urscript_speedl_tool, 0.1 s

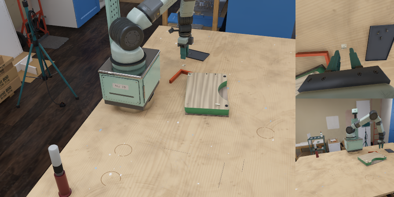R 166 923 1687, 0 100 0, 43 0 90, 31. Camera 1749, -3 58 81, 100 5 0

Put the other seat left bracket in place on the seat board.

speedl(in_tool([0.003, -0.009, 0.001, -0.04, 0.01, 0.31]), a=5)
rq_move(171)
